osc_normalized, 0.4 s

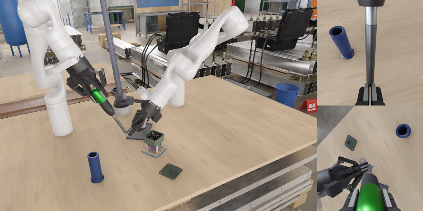R 411 -192 296, 13 41 -90, -49 -77 -42, 32. L 441 -93 136, -16 -64 -75, -97 26 -1, 2. Camera 1184 -330 605, -82 39 -43, 45 89 -3

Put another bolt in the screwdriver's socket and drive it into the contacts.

[0.000, 0.000, 0.000, 0.000, 0.000, 0.000, 0.99, 0.000, 0.000, 0.000, 0.000, 0.000, 0.000, 0.86]
